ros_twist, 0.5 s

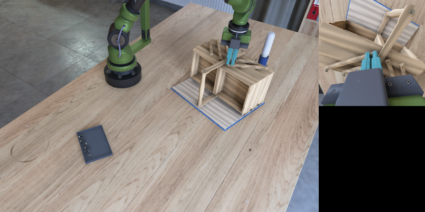R 439 131 951, 0 0 -100, -95 -31 0, 6. Camera 708 -728 1533, -41 59 -69, 82 57 1

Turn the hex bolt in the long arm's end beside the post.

twist: {linear: {x: 0.003, y: -0.002, z: 0.004}, angular: {x: -0.02, y: -0.03, z: 0.00}}
gripper: {position: 0.000}
